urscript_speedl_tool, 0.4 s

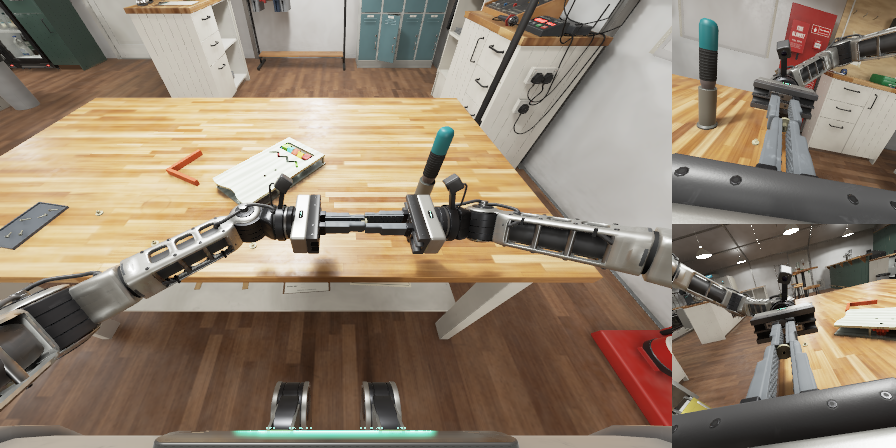R 67 334 284, -100 0 0, 0 0 100, 16. L 42 335 284, 100 0 -1, -1 0 -100, 7. Base. Head 0 50. Camera 471, 0 77 64, 100 0 0

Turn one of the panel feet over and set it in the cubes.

speedl(in_tool([0.000, 0.000, 0.000, 0.00, 0.00, 0.00]), a=5) # right
rq_move(255) # right
speedl(in_tool([0.000, 0.000, 0.000, 0.00, 0.00, 0.00]), a=5) # left
rq_move(214) # left
set_base([0.000, 0.000, 0.000])
set_head([0.00, 0.00])
